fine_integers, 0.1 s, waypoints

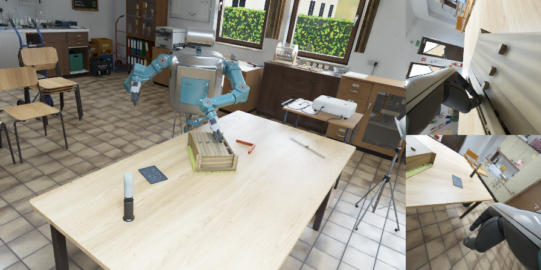R 432 -332 210, 0 1 -100, 100 0 0, 10, tips 15 29 124, 15 64 125, 6 44 75. L 625 232 119, -8 51 -86, -97 -25 -5, 0, tips 16 -41 123, 17 -53 124, 6 -44 64. Base. Camera 2214 231 841, -91 -6 -40, -11 99 10
43210,-33159,20957,-22166,-22179,-132,981,1526,2913,12408,1507,6431,12520,597,4357,7452,62511,23205,11942,-21623,16494,5457,0,1560,-4083,12266,1662,-5294,12403,649,-4430,6405,0,0,0

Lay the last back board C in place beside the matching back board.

43202,-33134,20917,-22168,-22180,-136,949,1558,2953,12383,1488,6566,12523,617,4363,7374,62550,23157,13030,-21620,16498,5462,47,1636,-4621,12097,1753,-4631,12128,650,-4505,6325,55,-35,-2
